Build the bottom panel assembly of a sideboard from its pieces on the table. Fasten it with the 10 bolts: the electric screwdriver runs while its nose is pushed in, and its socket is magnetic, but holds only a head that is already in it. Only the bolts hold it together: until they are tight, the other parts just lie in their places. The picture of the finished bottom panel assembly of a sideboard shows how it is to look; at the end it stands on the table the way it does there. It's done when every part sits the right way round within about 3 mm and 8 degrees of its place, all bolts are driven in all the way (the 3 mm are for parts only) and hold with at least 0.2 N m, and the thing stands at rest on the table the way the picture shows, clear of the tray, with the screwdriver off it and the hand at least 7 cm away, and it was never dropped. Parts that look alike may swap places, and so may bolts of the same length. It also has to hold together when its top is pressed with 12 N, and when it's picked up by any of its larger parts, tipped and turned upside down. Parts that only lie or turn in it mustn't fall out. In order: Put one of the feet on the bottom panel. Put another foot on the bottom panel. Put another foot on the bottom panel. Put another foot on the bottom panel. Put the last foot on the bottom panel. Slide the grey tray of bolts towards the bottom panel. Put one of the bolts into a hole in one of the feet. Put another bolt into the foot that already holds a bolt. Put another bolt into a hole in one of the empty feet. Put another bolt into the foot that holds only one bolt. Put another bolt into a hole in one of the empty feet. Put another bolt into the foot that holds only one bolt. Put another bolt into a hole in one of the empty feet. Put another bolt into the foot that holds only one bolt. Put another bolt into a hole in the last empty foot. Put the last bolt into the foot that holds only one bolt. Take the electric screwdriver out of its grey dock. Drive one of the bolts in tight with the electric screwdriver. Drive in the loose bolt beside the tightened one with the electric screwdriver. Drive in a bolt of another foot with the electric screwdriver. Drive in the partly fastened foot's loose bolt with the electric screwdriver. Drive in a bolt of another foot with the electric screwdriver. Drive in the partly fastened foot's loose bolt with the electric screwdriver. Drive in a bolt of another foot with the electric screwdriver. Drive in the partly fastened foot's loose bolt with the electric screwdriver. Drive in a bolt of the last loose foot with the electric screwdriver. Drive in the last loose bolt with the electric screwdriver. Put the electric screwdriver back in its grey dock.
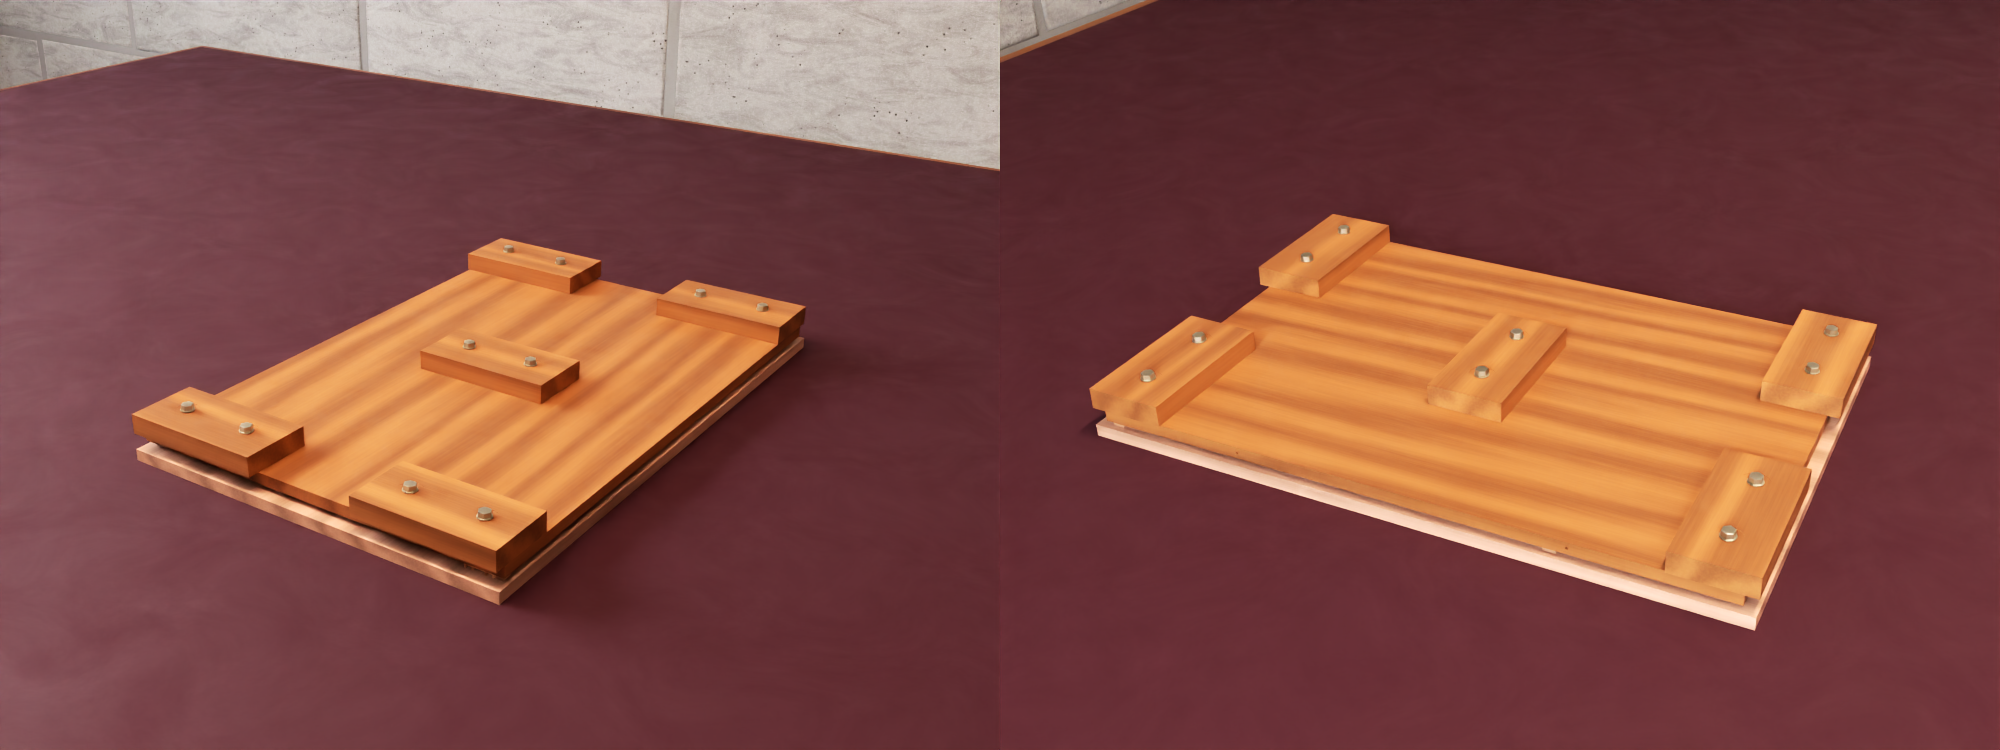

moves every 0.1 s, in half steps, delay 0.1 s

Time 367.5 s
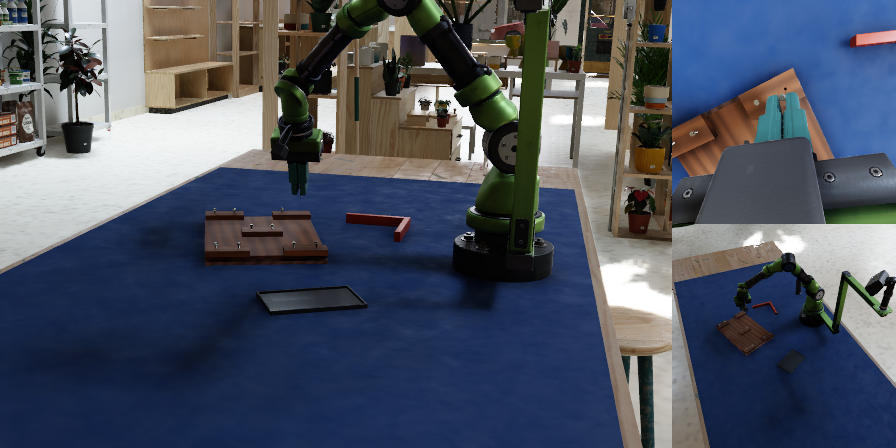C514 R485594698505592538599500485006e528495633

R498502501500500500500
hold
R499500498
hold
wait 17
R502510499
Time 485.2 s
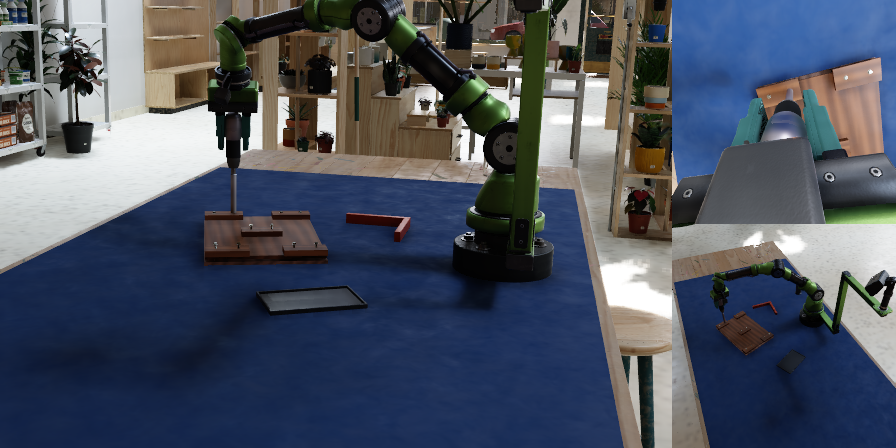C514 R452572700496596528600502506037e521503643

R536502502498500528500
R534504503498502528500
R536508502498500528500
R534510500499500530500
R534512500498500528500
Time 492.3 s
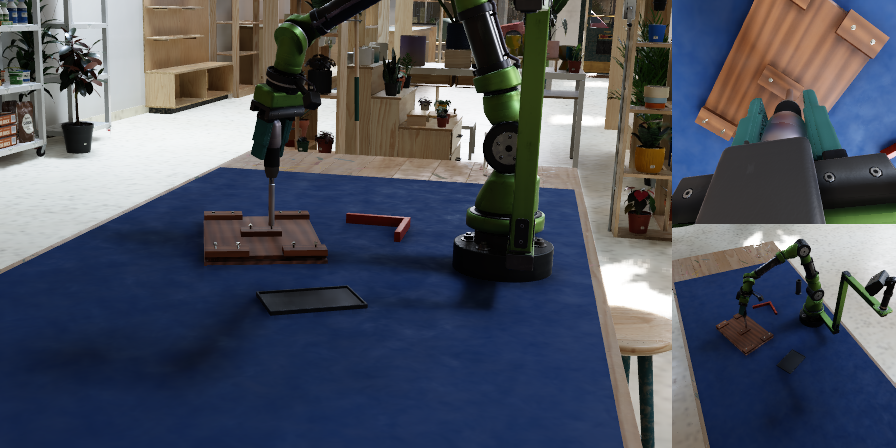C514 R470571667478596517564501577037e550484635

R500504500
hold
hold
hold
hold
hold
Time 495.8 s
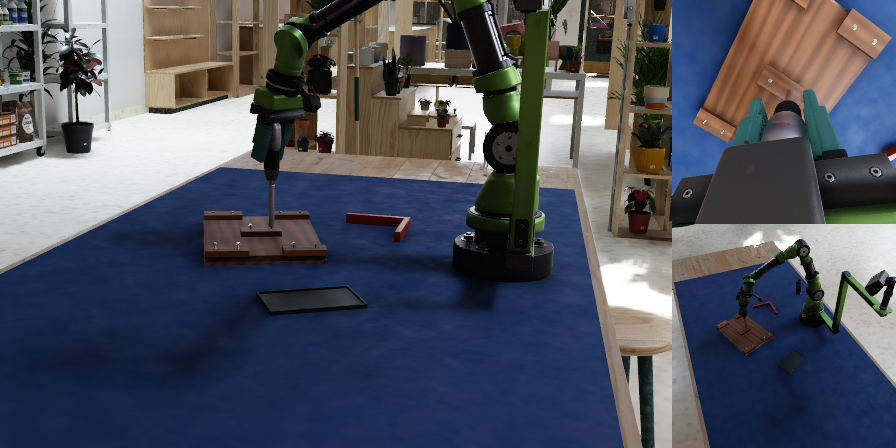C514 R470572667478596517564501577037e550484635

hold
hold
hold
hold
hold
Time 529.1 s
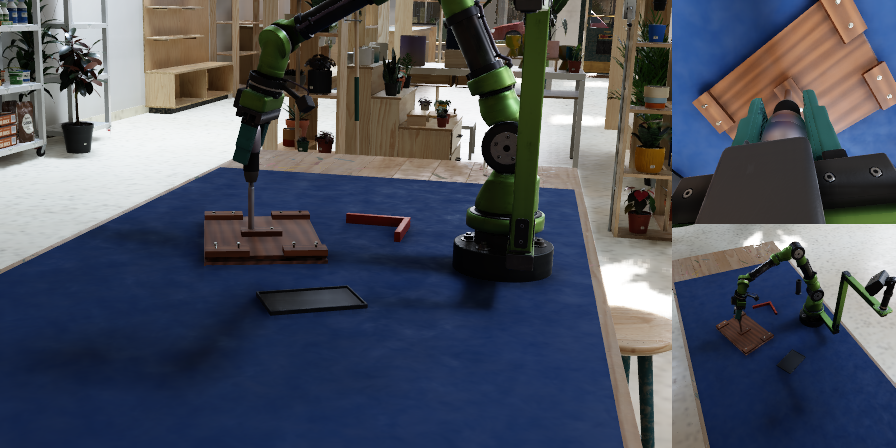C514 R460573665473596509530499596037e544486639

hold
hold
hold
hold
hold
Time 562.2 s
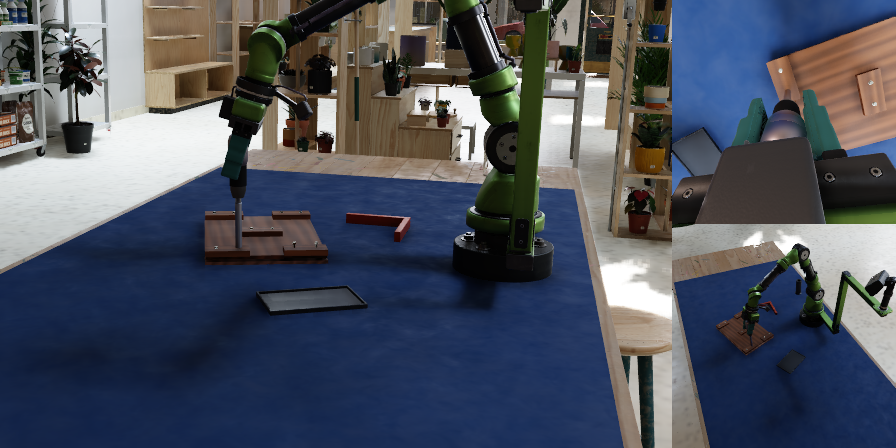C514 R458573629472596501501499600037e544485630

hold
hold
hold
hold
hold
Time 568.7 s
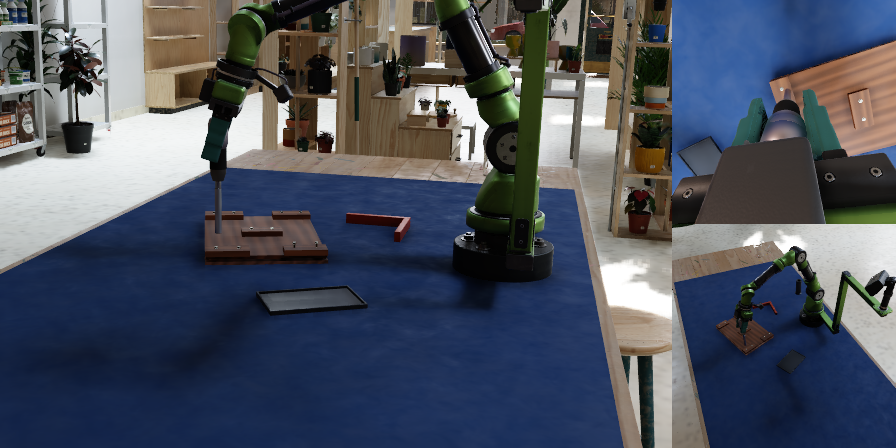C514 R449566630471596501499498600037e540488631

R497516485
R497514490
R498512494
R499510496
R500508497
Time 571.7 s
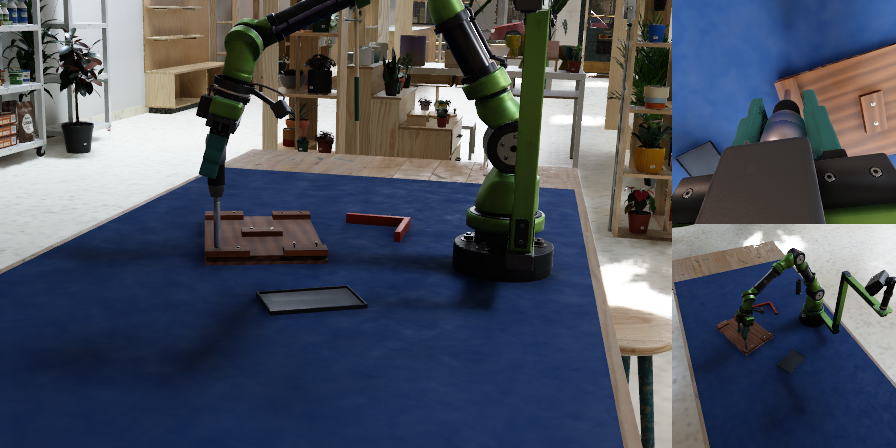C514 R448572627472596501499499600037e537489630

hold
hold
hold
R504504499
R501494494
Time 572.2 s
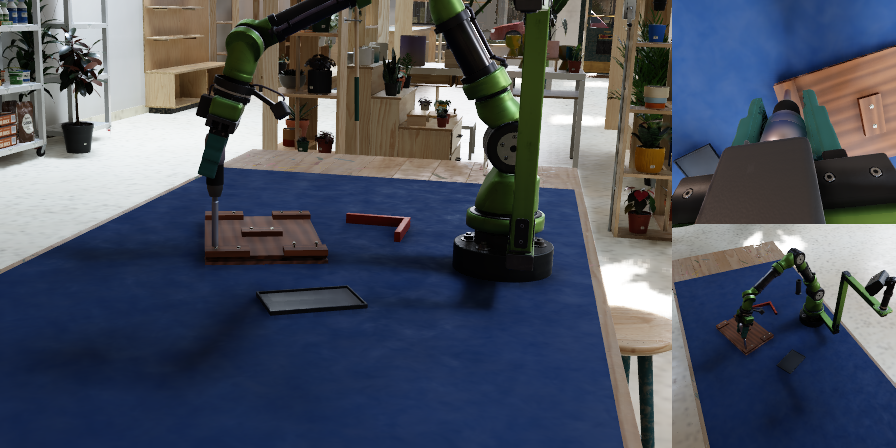C514 R449572628472596502499498600037e537489630

R498494501
R500496503
hold
hold
hold
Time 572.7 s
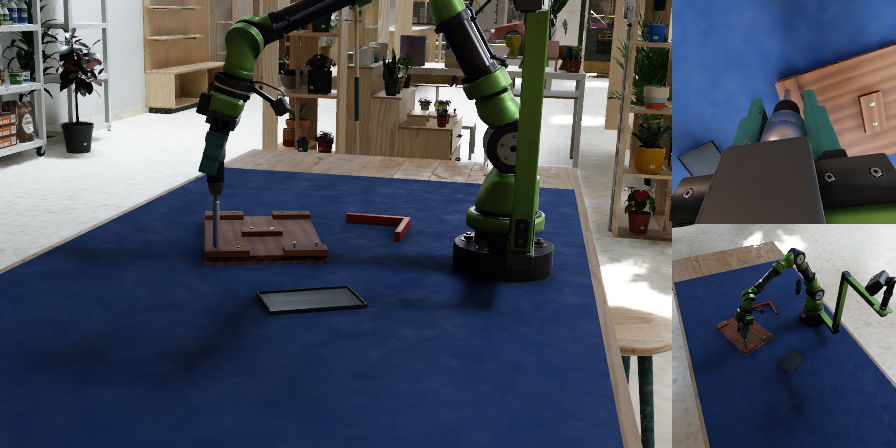C514 R448571627471596501499499600037e538489630

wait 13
R500500500
R500502500
R500504500
R500506500
R500508500
R502512499
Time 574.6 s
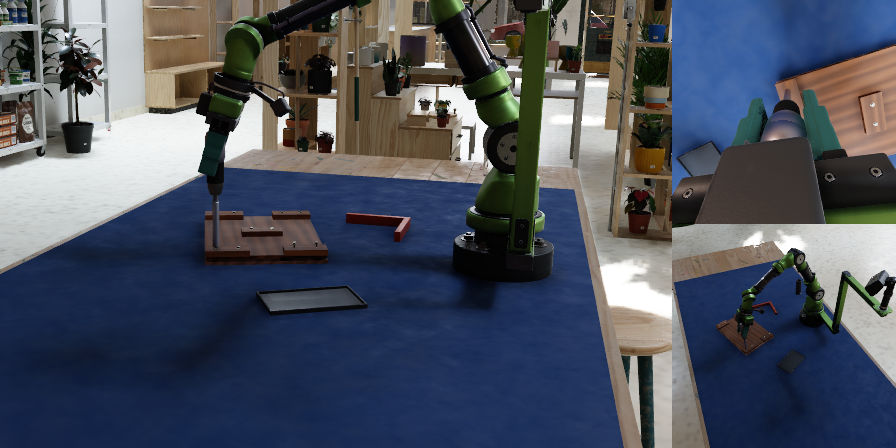C514 R448572627471596501499499600037e537489630

R502514499
R500516500
R500516500
hold
hold
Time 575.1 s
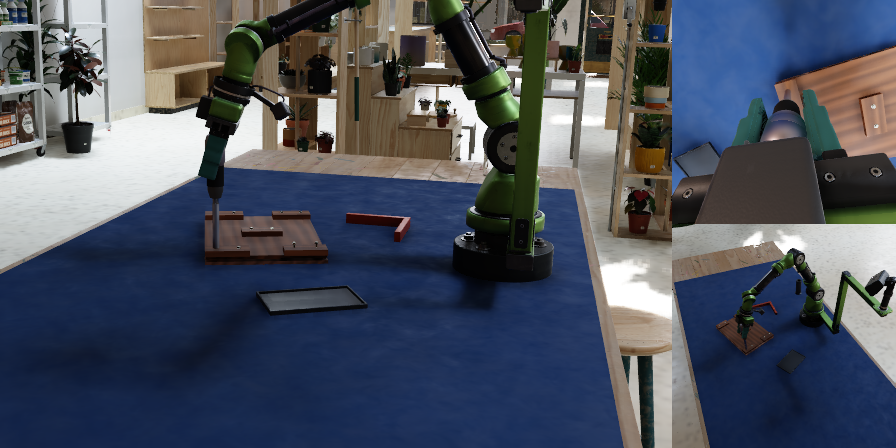C514 R448573627471596501498498600037e537489630

R502510499
hold
hold
hold
hold
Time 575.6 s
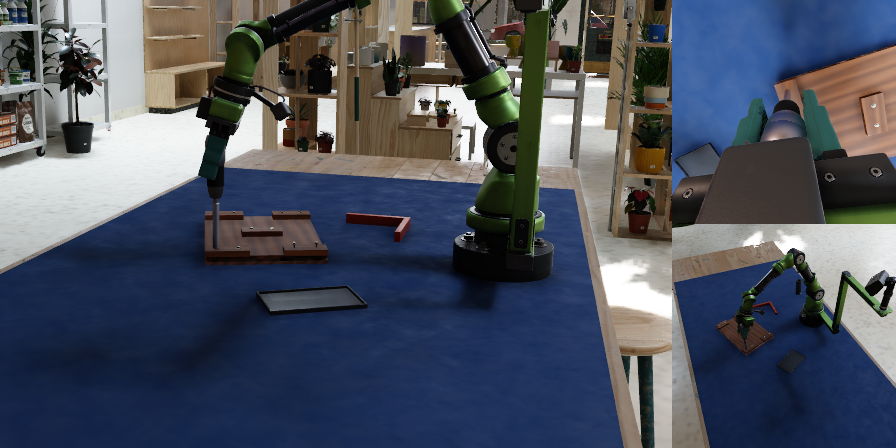C514 R448573627471596501499498600037e537489630

hold
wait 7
R502504499
R501498502497500500500
R501500512487500499500
R500504524474500499500
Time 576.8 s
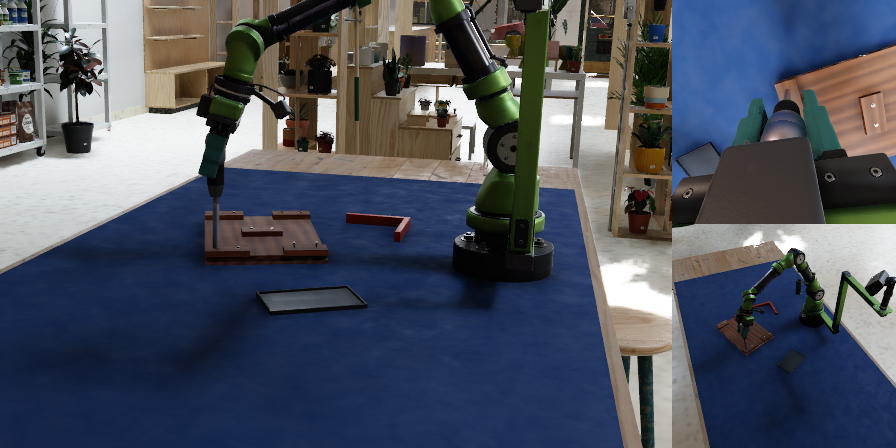C514 R448572628471596500499500600037e537489632

R500508532468500500500
R502508533468500500500
R500510532468500500500
R500512532467502499500e486518542
R500514532467502499500
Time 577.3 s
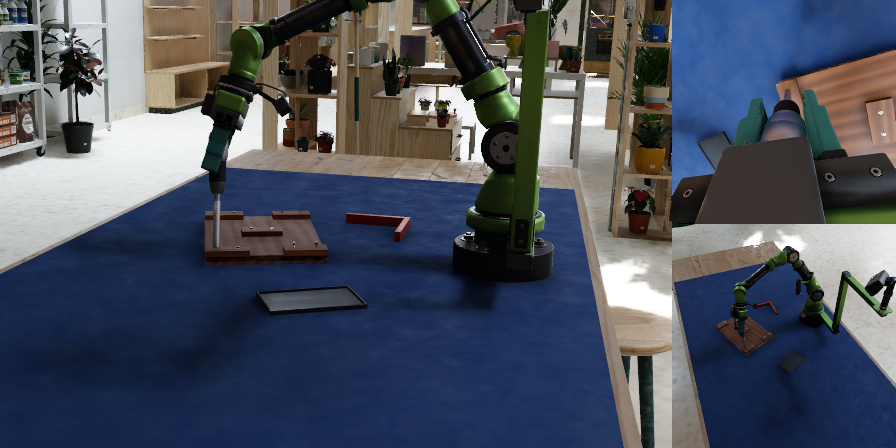C514 R448573637472592472499529596037e535492644

R501514529468500500500
R503502518481500501500
R503488505
R511476495502500499500
R521470492509500499500
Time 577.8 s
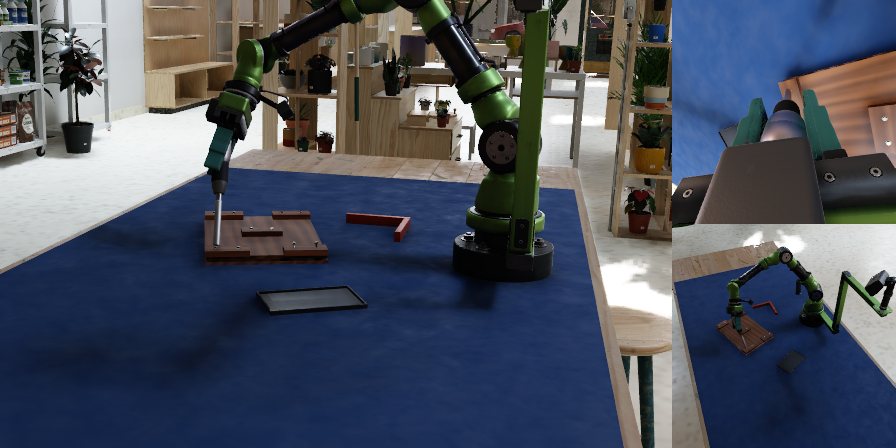C514 R449573642471586457500545589037e535493649

R545466480519502499500
R568468471529504499500
R582474466536504499500
R586482466538504498500
R583492465535504497500
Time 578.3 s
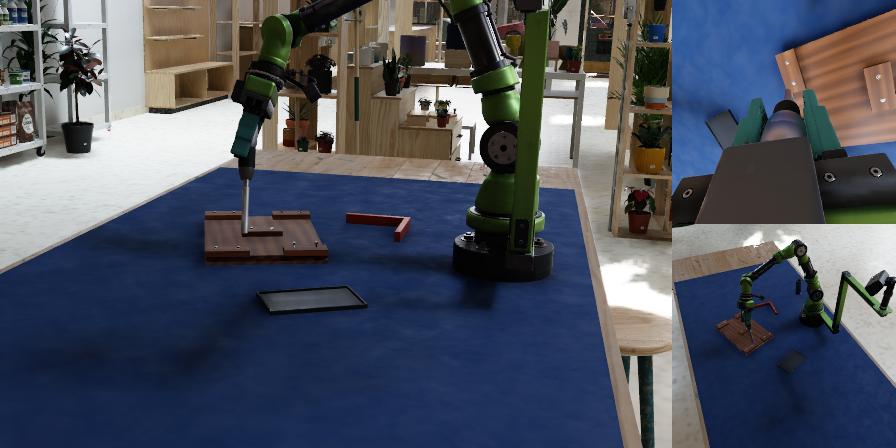C514 R465566636470593480502522598037e556482634

R580500467532502497500
R560508474525502497500
R534512483515502497500
R516510491
hold
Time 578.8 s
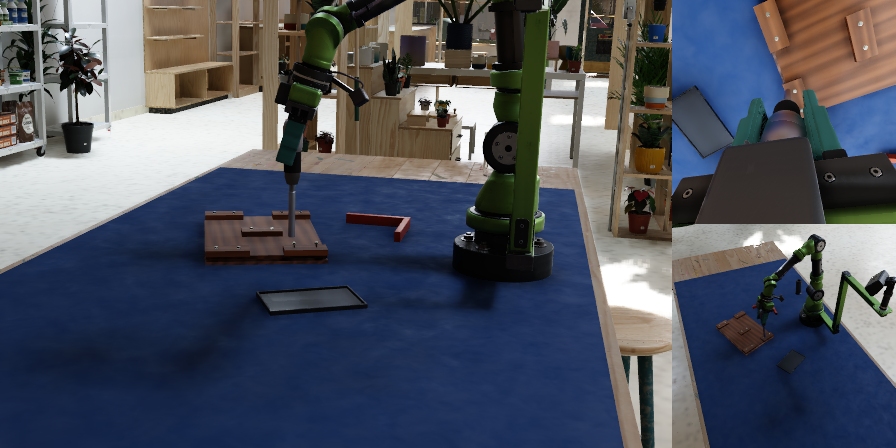C514 R482567629472596502505499600037e568479628

R500498500500500500500
R500498500
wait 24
R501500504
R499502513
R500504517
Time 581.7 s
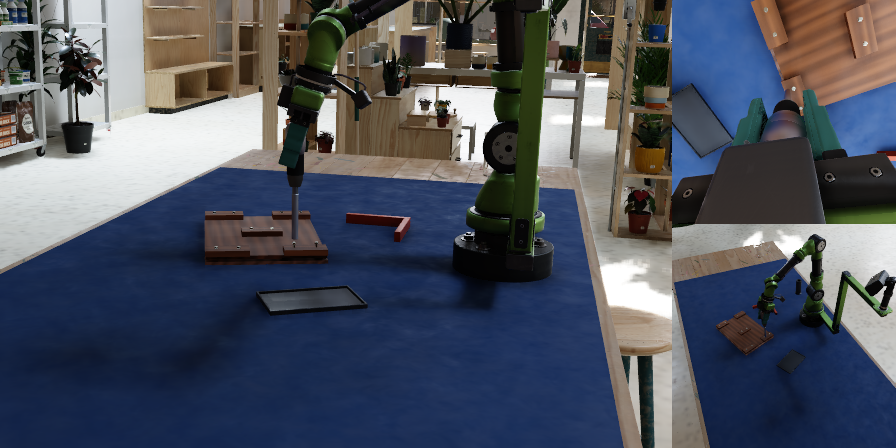C514 R482568630472596502505499600037e568480628

R500506514
R500506507
R500506503
R500506500
R500504500
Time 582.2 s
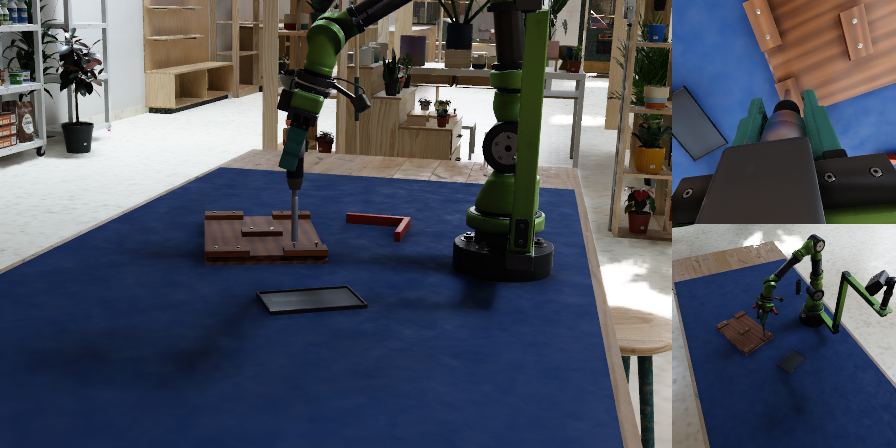C514 R482570632472596502504499600037e567480629

R500504500
hold
R500506500
R500508500
R501508502
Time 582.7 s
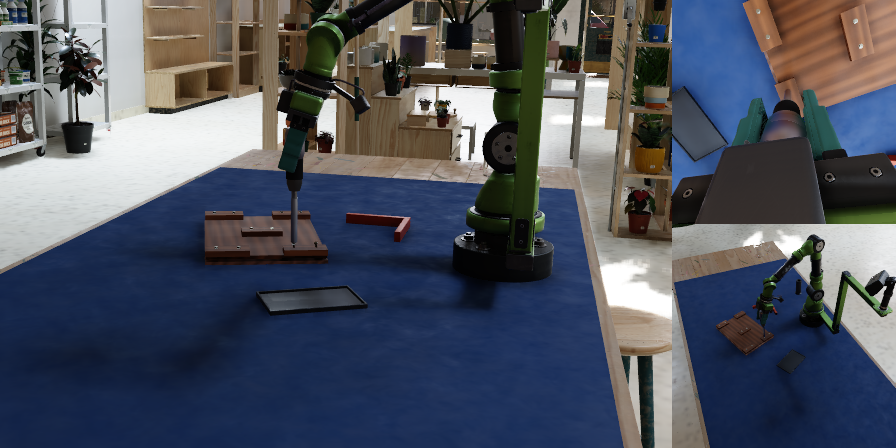C514 R481570632472596502505499600037e567480629

R503510500
hold
hold
hold
hold
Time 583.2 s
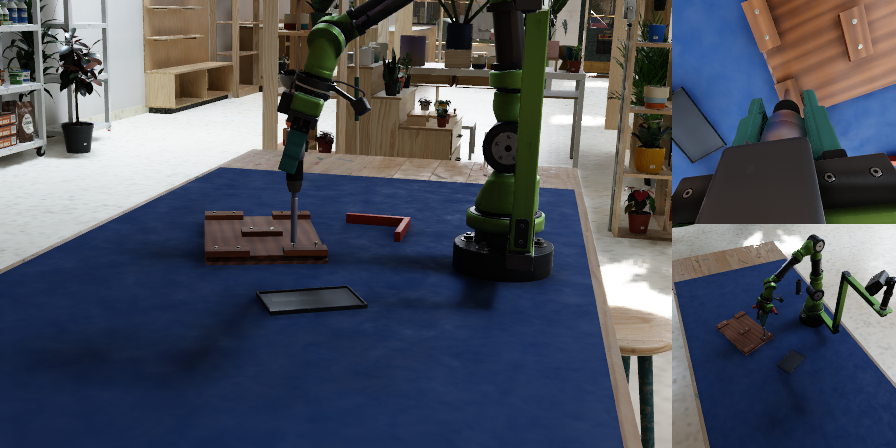C514 R482571632472596502505499600037e567480629

hold
hold
hold
hold
hold
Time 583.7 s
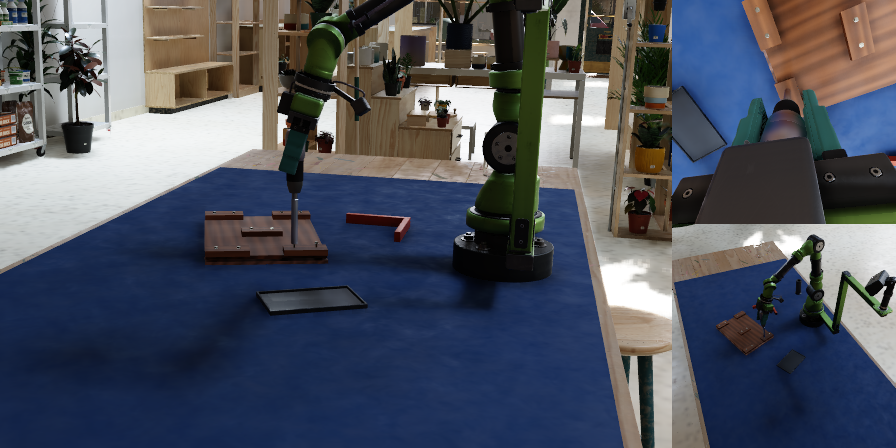C514 R482571632472596502505499600037e567480629

hold
hold
hold
hold
hold
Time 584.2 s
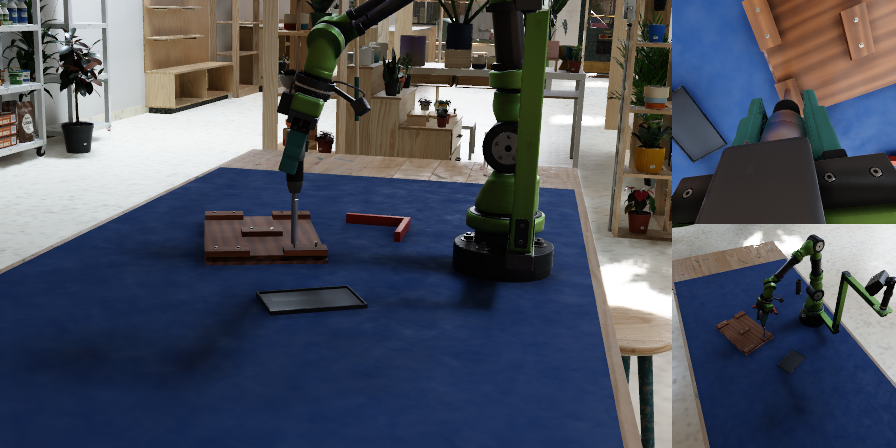C514 R482571632472596502505499600037e567480629

hold
hold
hold
hold
hold
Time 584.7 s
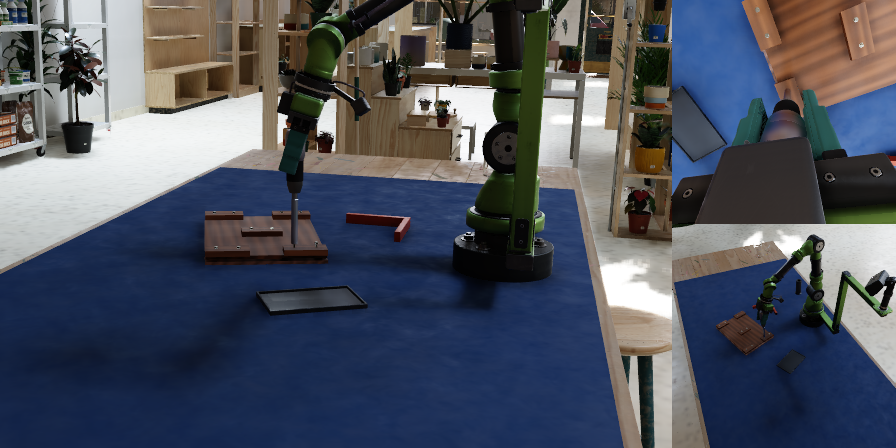C514 R482571632472596502505499600037e567480629

hold
hold
hold
hold
hold
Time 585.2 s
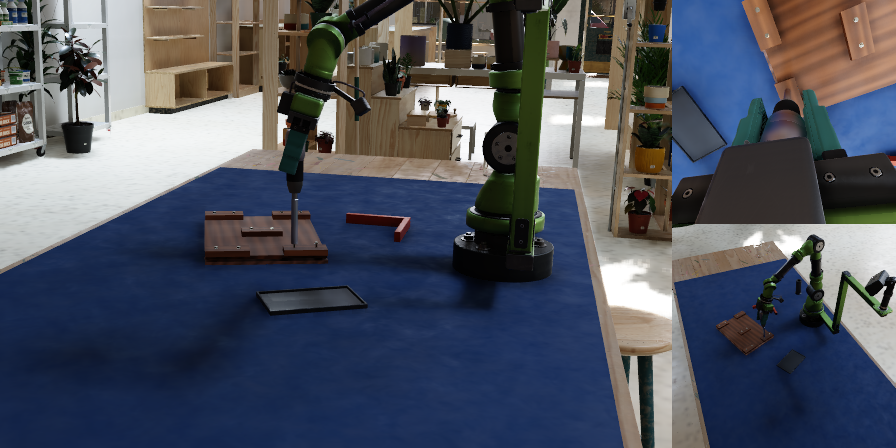C514 R482571632472596502505499600037e567480629

R500508500
R500510500
hold
R500508500
R500510500
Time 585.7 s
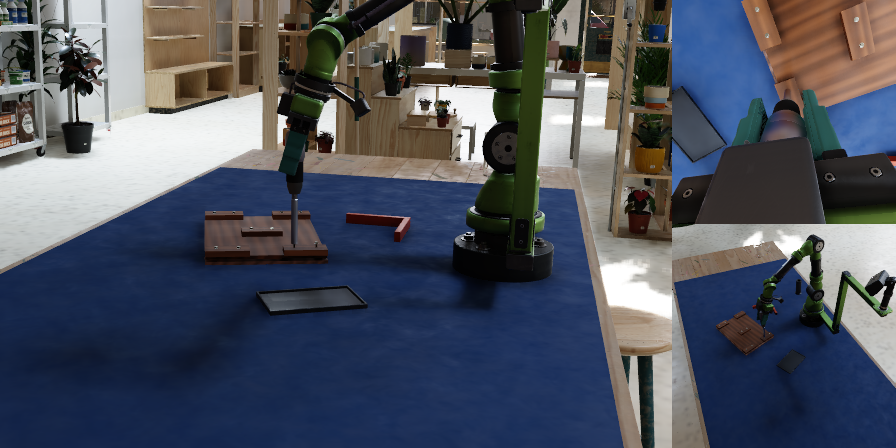C514 R482571632472596502505499600037e566480629

hold
R500510500
hold
hold
R500510500
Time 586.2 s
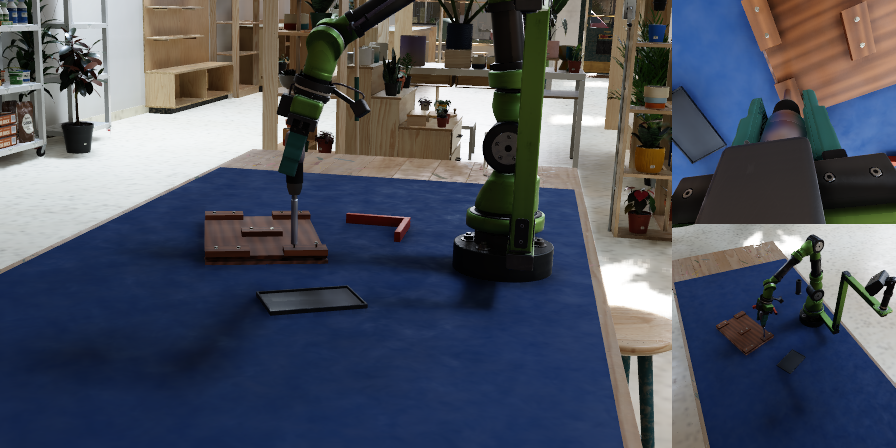C514 R482572632472596502505499600037e566480629

hold
R500510500
hold
hold
R500510500
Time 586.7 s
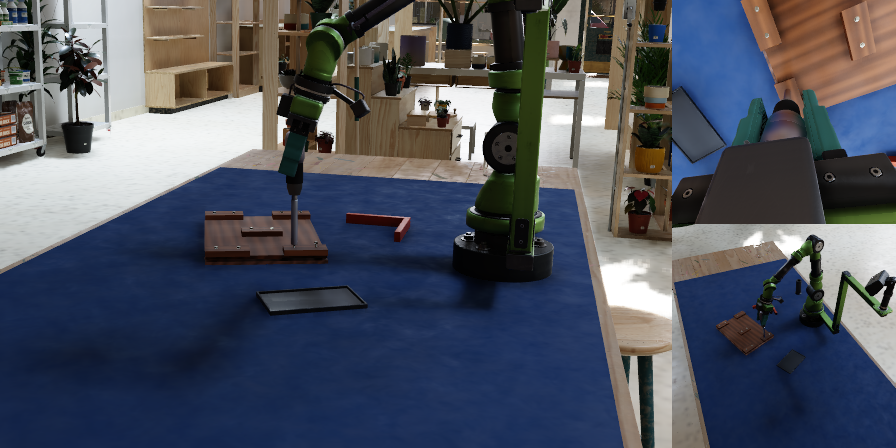C514 R482572632472596502505499600037e566480629

hold
R500510500
hold
R500510500
hold
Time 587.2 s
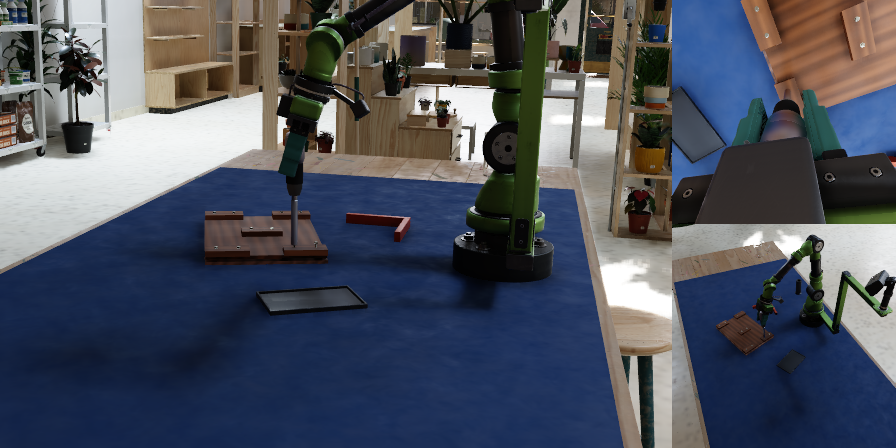C514 R482572632472596502505499600037e566480629

R500510500
hold
hold
R500510500
hold
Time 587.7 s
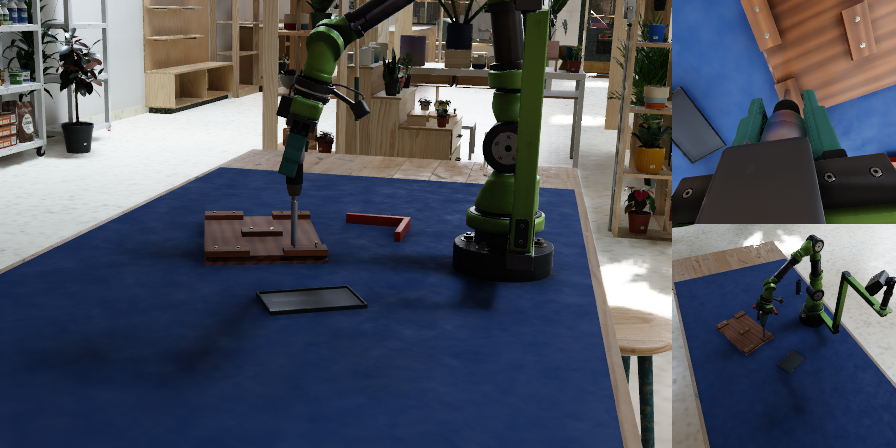C514 R481572632472596502505499600037e566480629

R500510500
hold
R500510500
hold
hold
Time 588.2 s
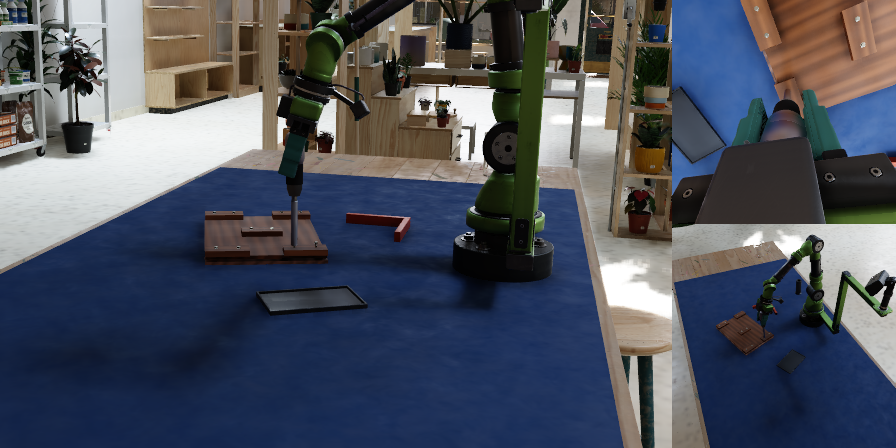C514 R481572632472596502505499600037e566480629

R500510500
hold
hold
R500510500
hold
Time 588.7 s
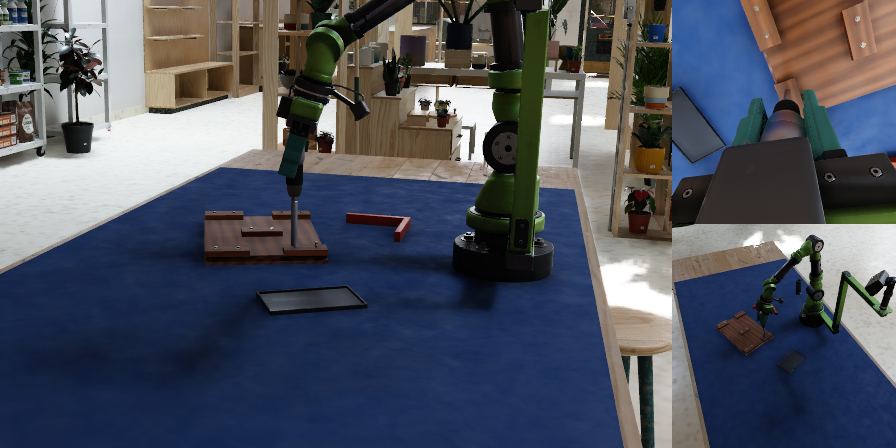C514 R481572632472596502505499600037e566480629

hold
R500510500
hold
hold
R500510500
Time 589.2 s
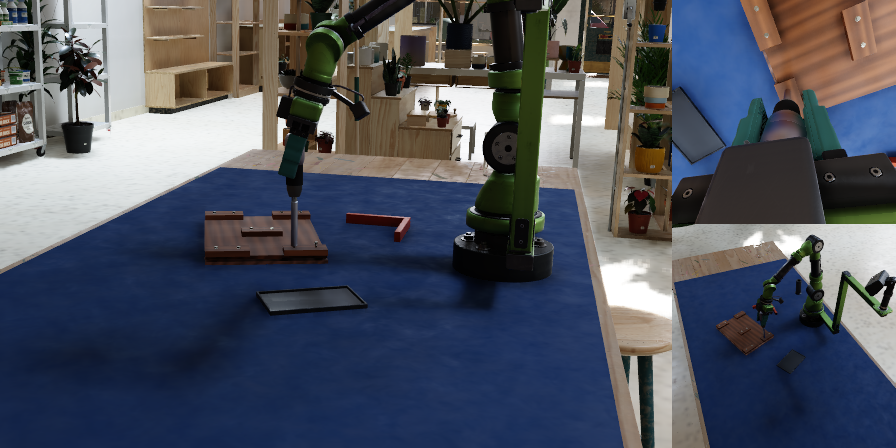C514 R481572632472596502505499600037e565480629

hold
hold
R500510500
hold
hold
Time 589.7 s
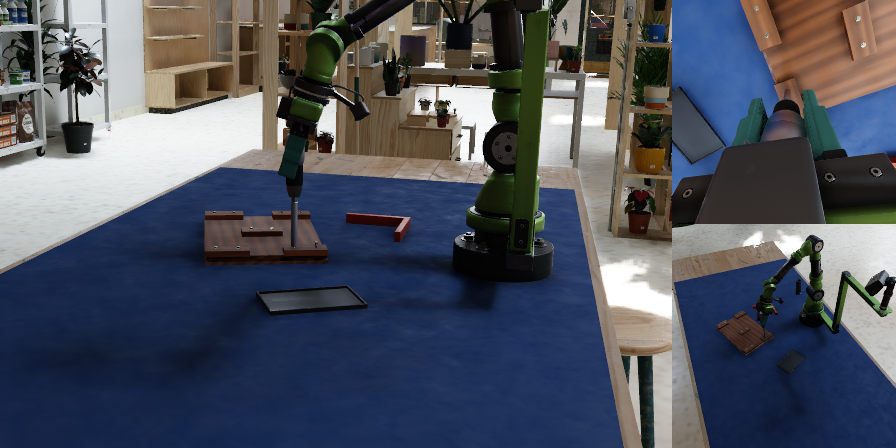C514 R481573632472596502505499600037e565480629

R500510500
hold
hold
R500510500
hold
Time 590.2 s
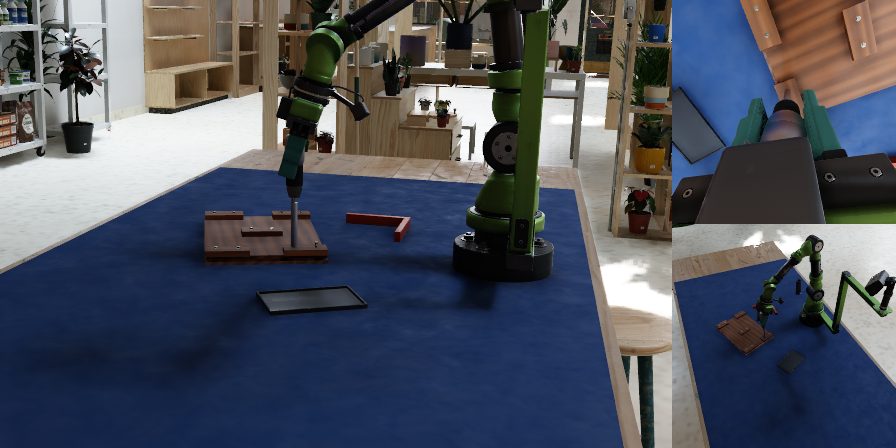C514 R481573632472596502505499600037e565480629

hold
R500510500
hold
R500510500
hold
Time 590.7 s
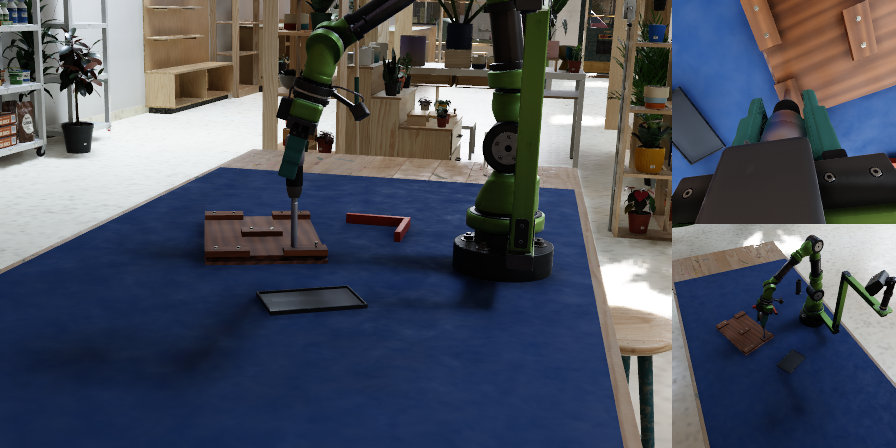C514 R481573632472596502505499600037e565480629

hold
R500510500
hold
hold
hold
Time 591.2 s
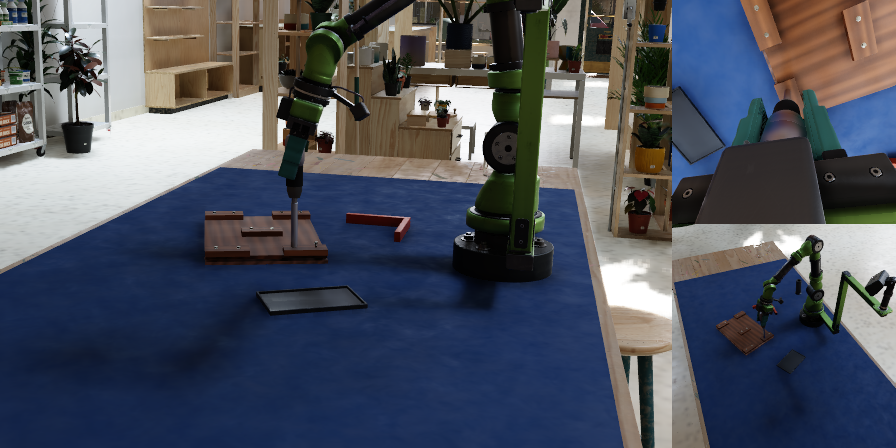C514 R481573632472596502504499600037e565480629

hold
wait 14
R501502502
R502494503
R502496513488500501500
R501502529477500502500
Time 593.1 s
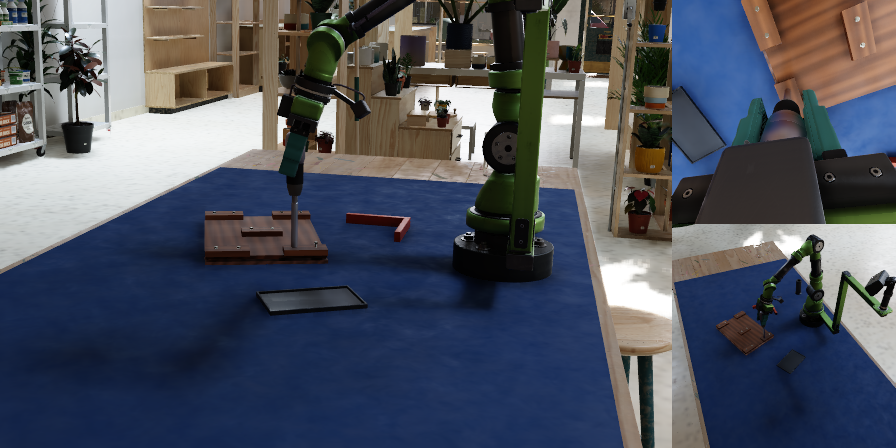C514 R482572634472596498504503600037e566480629

R500504534470500502500
R500504534470500502500
R502506533471502504500
R503510532471502504500
R503512532470500502500e464510526
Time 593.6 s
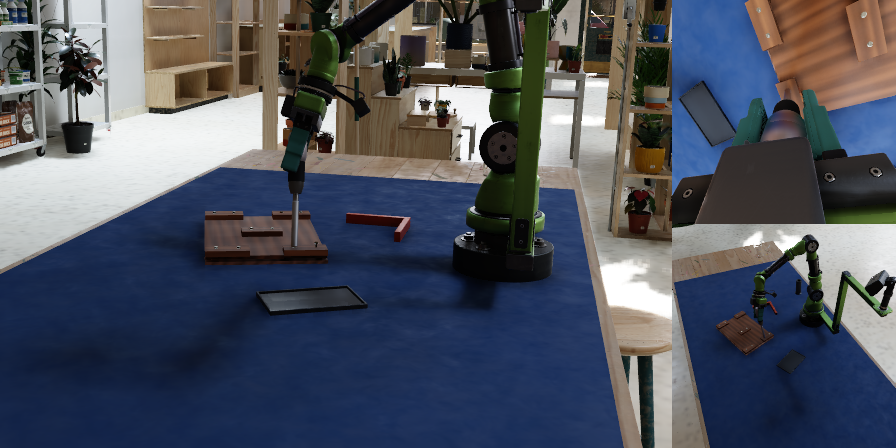C514 R482574643470591470504532594037e561481635

R502512530470500502500
R501500519482500503500
R499484506
R500474497504500499500
R506474491509500499500
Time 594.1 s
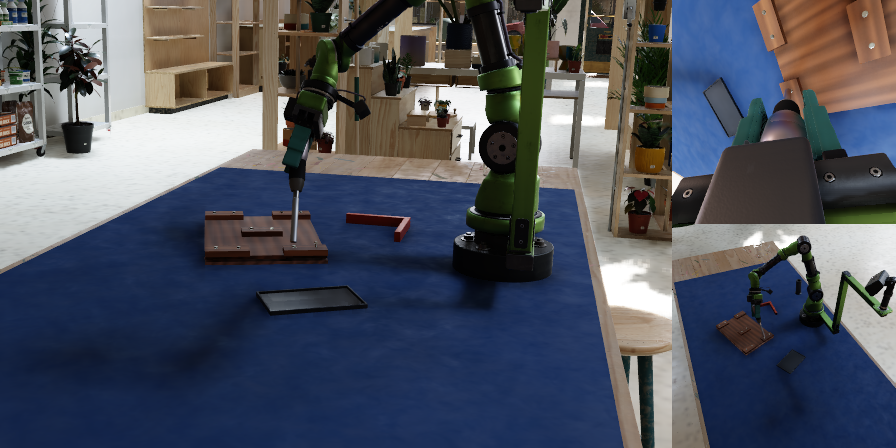C514 R482572647470586459504545589037e557482638

R513476476519500499500
R518476460528502497500
R522478455533502498500
R523484457535500497500
R523492457534500496500
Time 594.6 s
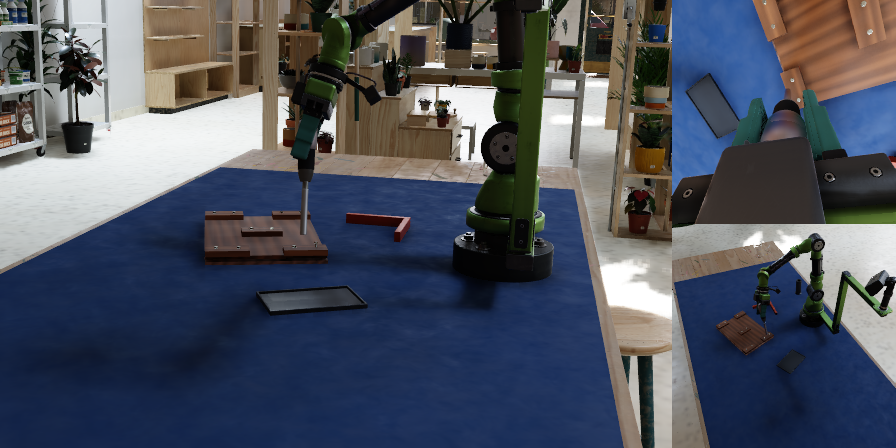C514 R488567638470594483505519598037e572479629

R521496458532502497500
R517500468523502498500
R512500479516502498500
R505500489
hold
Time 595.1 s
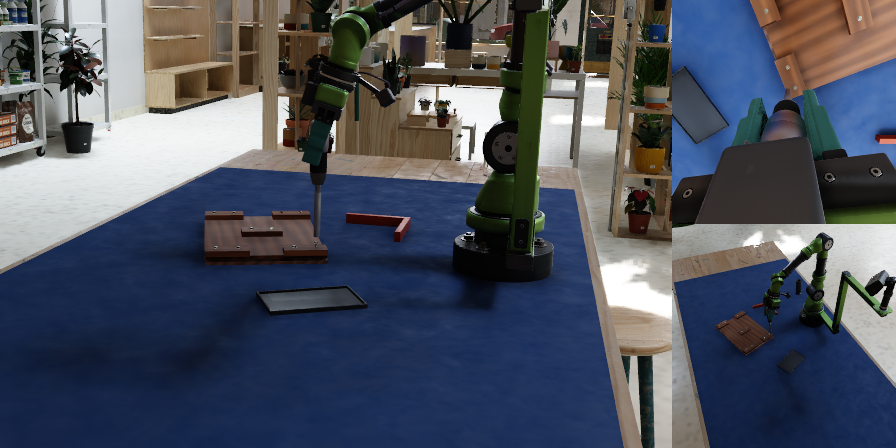C514 R492566630471596503507499600037e579479625

hold
hold
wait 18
R501500502
R501504512
R500508520
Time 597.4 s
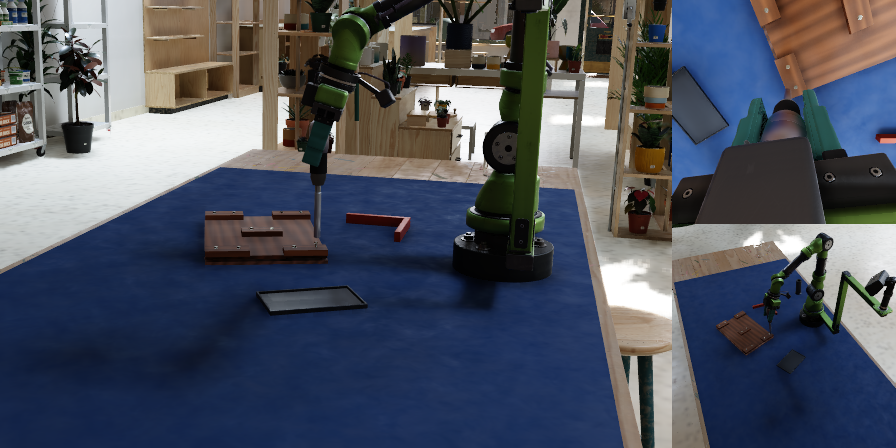C514 R492567630471596502506499600037e579479626

R498510518
R501508512
R501506504
R500506500
R500506500
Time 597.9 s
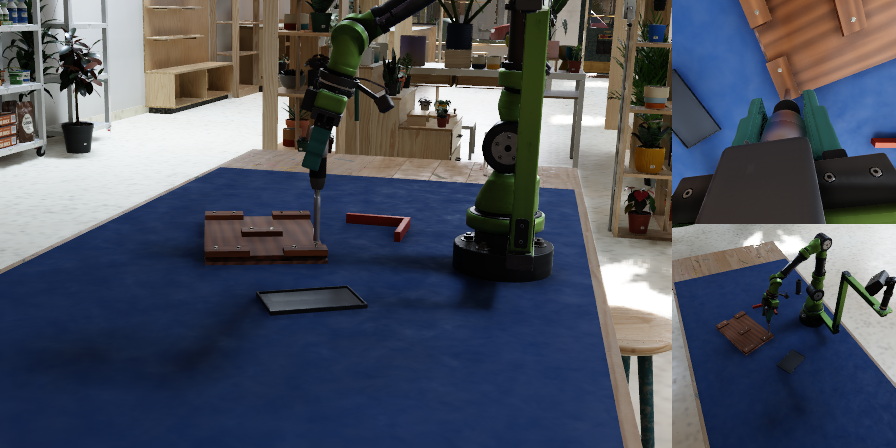C514 R491570634471596503507499600037e577479626

hold
R502504499
R502506499
R502508499
R500508500
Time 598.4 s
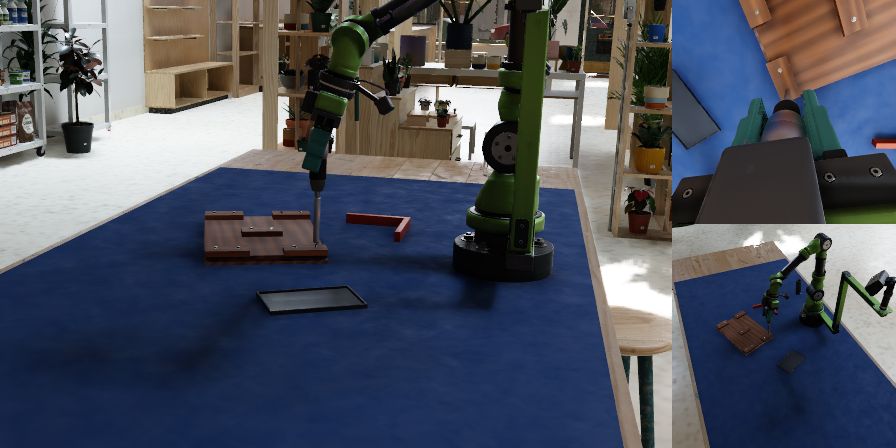C514 R491570634471596503507499600037e577479626

R500510500
hold
hold
hold
hold
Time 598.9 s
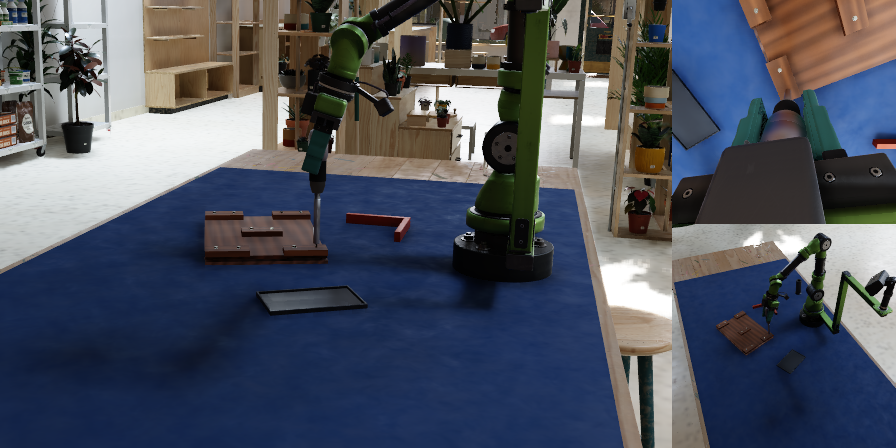C514 R491571634472596502507499600037e576479626

hold
hold
hold
hold
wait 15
R500508500
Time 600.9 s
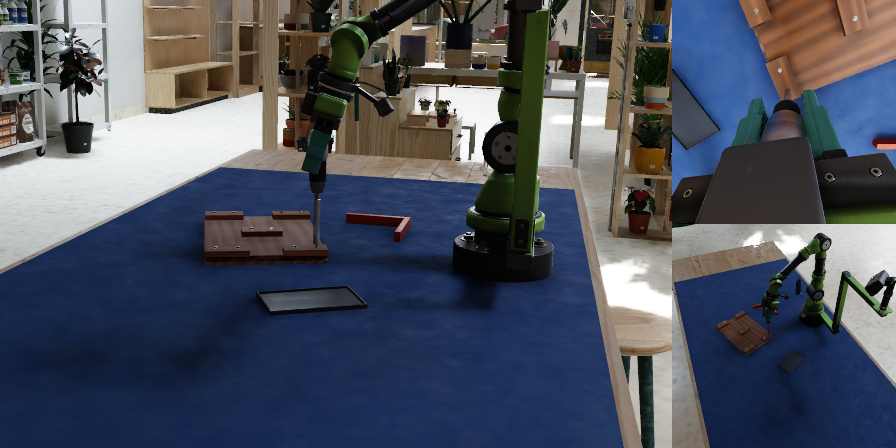C514 R491571634472596502507499600037e576479626

hold
R502508499
R502508499
R500510500
hold
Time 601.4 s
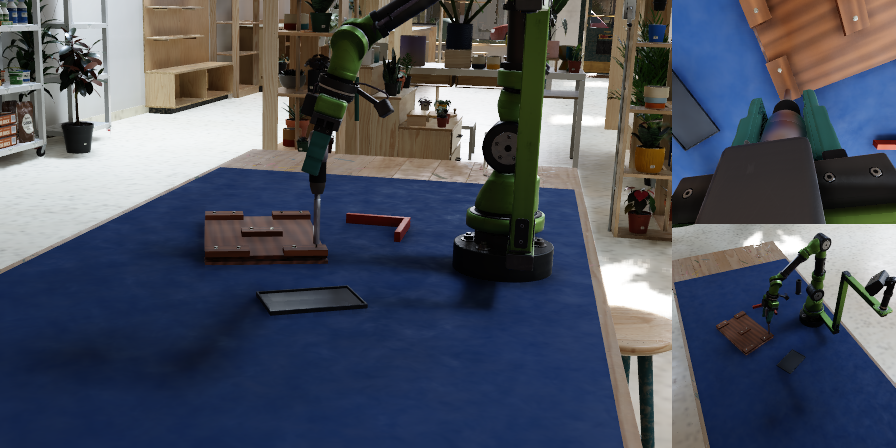C514 R491571634472596503506499600037e576479627

hold
R502508499
R502510499
hold
hold
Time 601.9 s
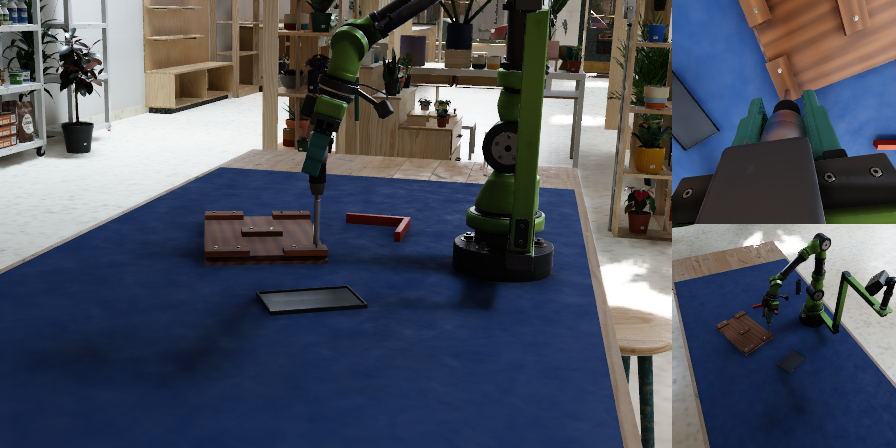C514 R491572634472596503506499600037e576479627

hold
R500510500
hold
hold
R503510500
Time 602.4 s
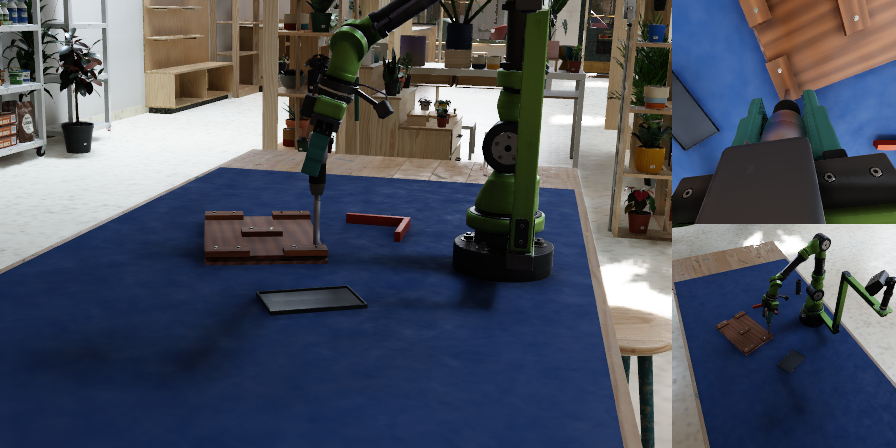C514 R491572634472596503506499600037e575479627

hold
hold
R500510500
hold
hold
